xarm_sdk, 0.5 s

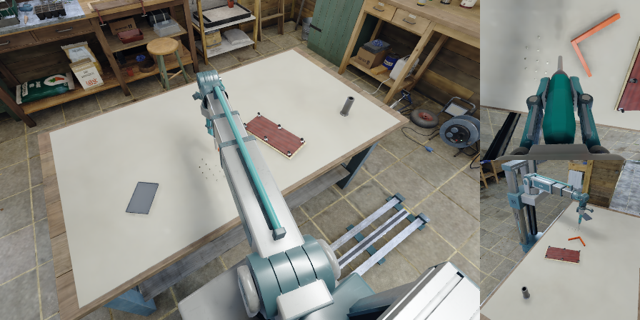R 671 -156 199, -1 1 -100, 25 -97 -1, 28. Base. Camera 18 130 902, 51 -33 -79, -54 -84 0
arm.set_servo_cartesian([671.3, -155.9, 198.6, -179.5, 0.5, 14.7])
arm.set_gripper_position(248)
base.move(0.0, 0.0, 0.0)

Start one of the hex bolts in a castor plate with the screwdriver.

arm.set_servo_cartesian([711.1, -270.7, 219.8, -179.6, -1.2, 14.8])
arm.set_gripper_position(0)
